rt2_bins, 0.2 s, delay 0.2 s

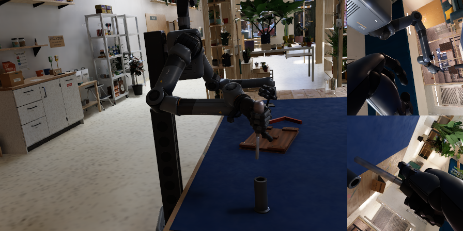R 275 -728 249, -25 -93 -26, 96 -21 -17, 0, tips 69 94 79, 23 31 74, 6 27 62, -12 25 61. L 480 -12 190, 28 -96 -6, 82 27 -50, 4, tips 17 -32 108, 25 -61 109, 6 -44 75, -13 -40 67. Base. Camera 112 -1692 576, -10 96 -25, 99 7 -11

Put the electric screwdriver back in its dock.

0 121 100 129 131 123 119 255 128 128 128 128 128 128 128 128 128 128 128 128 128 128 128 128 128 128 244 128 128 128 128 128 128 128 128 128 128 128 128 128 128 128
